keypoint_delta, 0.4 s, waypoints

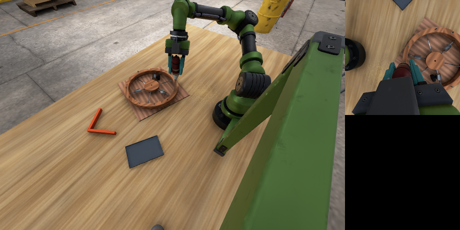R 15 361 481, -7 93 -37, -98 1 21, 39. Camera 534, 0 83 55, 100 0 0

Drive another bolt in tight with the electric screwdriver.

R500506499490502504509502500
